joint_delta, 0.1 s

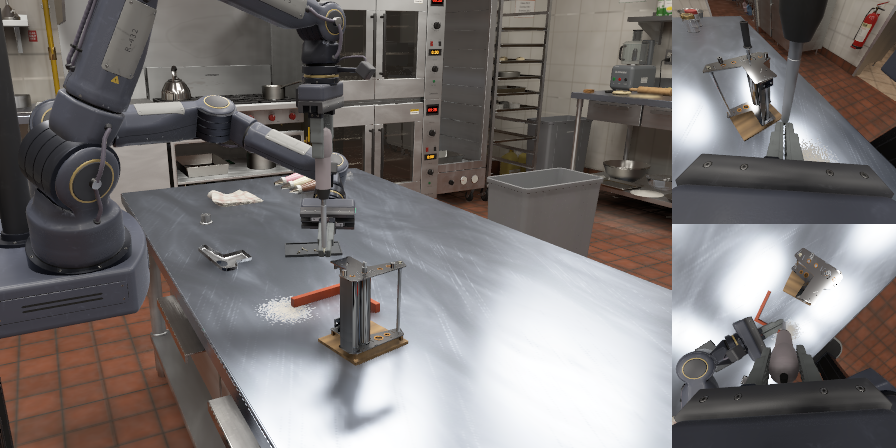R joints -25 28 -16 86 -13 71 61, 494 -166 337, 1 0 -100, -72 -69 0, 35. L joints 4 88 46 54 -11 66 -99, 502 -155 136, -44 -74 -51, -86 51 0, 2. Torso joints 566. Base. Camera 33 -1149 529, 43 86 -30, 89 -45 0

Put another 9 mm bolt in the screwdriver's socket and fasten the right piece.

R499508500492500503501465 L501500501499501501499498 B500500500
